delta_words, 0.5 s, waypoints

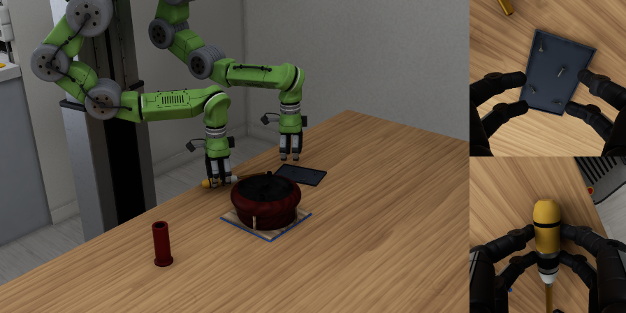R -84 852 1608, 0 100 -1, -28 1 96, 22, tips 19 -19 145, 18 19 145, -18 19 145, -18 -19 145. L 143 817 1677, 3 100 -3, 21 2 98, 55, tips 19 41 143, 18 -30 131, -18 -30 131, -18 28 131. Base. Camera 883, -2 43 90, 100 4 0

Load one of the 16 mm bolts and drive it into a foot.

R up 1 tipaway 0 close 15t500528485i500461477m500460476r500540475 L right 11 down 22 away 5 cw 14 tipright 2 close 30t500483488i500515499m500515499r500486500 B500500500
